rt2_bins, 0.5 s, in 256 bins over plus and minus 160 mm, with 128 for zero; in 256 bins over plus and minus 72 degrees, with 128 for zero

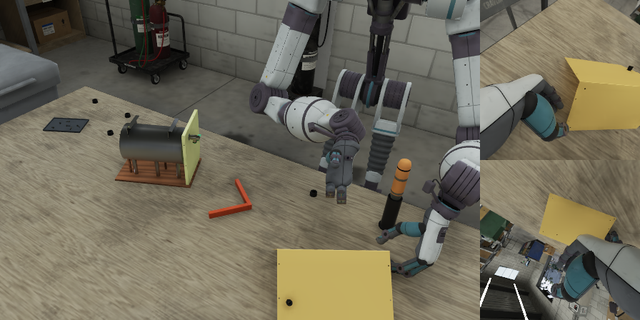R 665 80 246, 86 16 49, 45 24 -86, 40, tips 21 28 153, 30 88 155, 6 88 154. L 645 236 51, -3 -74 -67, -62 -51 59, 36, tips 21 -30 153, 30 -86 154, 6 -86 154. Base. Camera 1459 250 856, -71 -38 -58, -48 88 0

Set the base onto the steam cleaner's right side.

0 124 127 120 127 138 121 169 128 128 128 128 128 128 128 128 128 128 128 128 128 128 128 177 128 128 128 128 128 128 128 128 128 128 128 128
